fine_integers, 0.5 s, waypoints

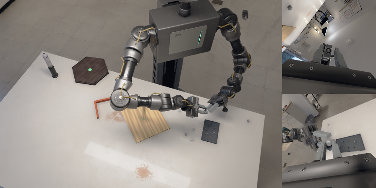R 473 10 183, 19 84 -50, 87 -38 -31, 18. L 474 29 174, 48 -87 12, 46 37 81, 33. Base. Camera 1056 -507 1402, -54 13 -83, 27 96 -3
47272,1001,18300,-19551,-10411,-8341,1758,47435,2943,17406,12251,7699,-924,3266,0,0,0

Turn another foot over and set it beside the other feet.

48222,-2088,17863,-20528,-11258,-7687,1502,47256,6984,16835,12680,7461,-473,3266,-1,1,1
